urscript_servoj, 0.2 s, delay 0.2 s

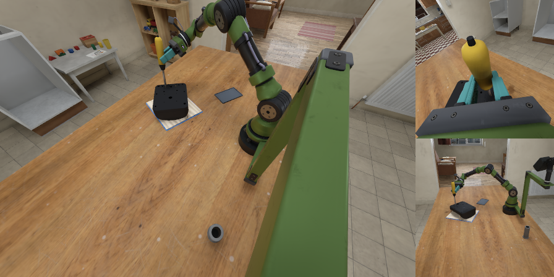R joints 13 44 -25 76 50 105 38, 556 -71 220, 47 78 -42, 82 -56 -13, 33. Camera 16 436 537, 29 -51 -81, -87 -49 0
servoj([0.2211, 0.7666, -0.4348, 1.3257, 0.8691, 1.8344, 0.6694])
rq_move(165)

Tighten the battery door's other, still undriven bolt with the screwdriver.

servoj([0.2215, 0.7702, -0.4316, 1.3335, 0.8740, 1.8300, 0.6603])
rq_move(254)
